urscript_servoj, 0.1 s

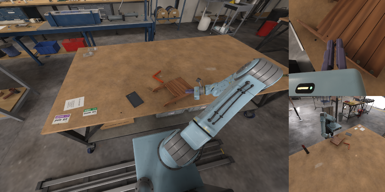R joints 65 52 15 103 25 82 7, 444 -271 76, 45 78 -43, 87 -50 0, 6. Torso joints 455. Base. Camera 13 170 675, 60 -12 -79, -20 -98 0
servoj([1.1360, 0.9068, 0.2568, 1.7991, 0.4433, 1.4326, 0.1168])
rq_move(234)
set_torso([0.455])
set_base([0.000, 0.000, 0.0000])

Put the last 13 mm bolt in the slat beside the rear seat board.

servoj([1.1803, 0.9588, 0.2961, 1.7755, 0.4240, 1.5084, 0.0705])
rq_move(255)
